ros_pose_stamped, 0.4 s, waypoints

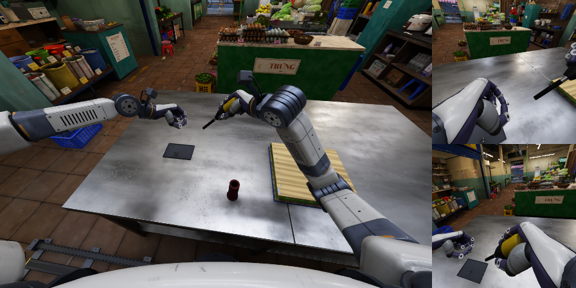R 544 -23 303, 22 67 -71, 98 -18 13, 27, tips 15 24 124, 23 65 125, 5 67 125, -10 43 56, -22 42 51. L 591 129 203, -15 -60 -78, -97 24 0, 0, tips 18 -40 106, 19 -53 108, 7 -44 65, -10 -42 57, -21 -41 52. Base. Head 0 48. Camera 129 0 599, 67 0 -74, 0 -100 0
right_pose: {position: {x: 0.5442, y: -0.0230, z: 0.3028}, orientation: {x: -0.694, y: -0.612, z: -0.325, w: 0.193}}
right_gripper: {position: 0.0269}
right_thumb: {thumb_x: 0.0145, thumb_y: 0.0237, thumb_z: 0.1241}
right_index: {index_x: 0.0233, index_y: 0.0648, index_z: 0.1253}
right_middle: {middle_x: 0.0051, middle_y: 0.0665, middle_z: 0.1252}
right_ring: {ring_x: -0.0101, ring_y: 0.0435, ring_z: 0.0558}
right_little: {little_x: -0.0217, little_y: 0.0416, little_z: 0.0510}
left_pose: {position: {x: 0.5911, y: 0.1291, z: 0.2032}, orientation: {x: 0.580, y: -0.744, z: 0.203, w: 0.262}}
left_gripper: {position: 0.0000}
left_thumb: {thumb_x: 0.0182, thumb_y: -0.0403, thumb_z: 0.1059}
left_index: {index_x: 0.0190, index_y: -0.0530, index_z: 0.1076}
left_middle: {middle_x: 0.0067, middle_y: -0.0444, middle_z: 0.0647}
left_ring: {ring_x: -0.0097, ring_y: -0.0419, ring_z: 0.0572}
left_little: {little_x: -0.0214, little_y: -0.0408, little_z: 0.0520}
base: {forward: 0.0000, left: 0.0000, turn_left: 0.000}
head: {pan: 0.001, tilt: 0.837}

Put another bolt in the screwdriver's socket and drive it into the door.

right_pose: {position: {x: 0.5506, y: 0.0123, z: 0.3034}, orientation: {x: -0.697, y: -0.589, z: -0.353, w: 0.205}}
right_gripper: {position: 0.0117}
right_thumb: {thumb_x: 0.0163, thumb_y: 0.0527, thumb_z: 0.1141}
right_index: {index_x: 0.0215, index_y: 0.0527, index_z: 0.1213}
right_middle: {middle_x: 0.0056, middle_y: 0.0526, middle_z: 0.1195}
right_ring: {ring_x: -0.0102, ring_y: 0.0436, ring_z: 0.0556}
right_little: {little_x: -0.0209, little_y: 0.0408, little_z: 0.0518}
left_pose: {position: {x: 0.5884, y: 0.1242, z: 0.1866}, orientation: {x: 0.529, y: -0.734, z: 0.249, w: 0.346}}
left_gripper: {position: 0.0004}
left_thumb: {thumb_x: 0.0182, thumb_y: -0.0443, thumb_z: 0.1039}
left_index: {index_x: 0.0195, index_y: -0.0503, index_z: 0.1062}
left_middle: {middle_x: 0.0066, middle_y: -0.0439, middle_z: 0.0651}
left_ring: {ring_x: -0.0105, ring_y: -0.0417, ring_z: 0.0573}
left_little: {little_x: -0.0210, little_y: -0.0406, little_z: 0.0523}
base: {forward: 0.0000, left: 0.0002, turn_left: 0.000}
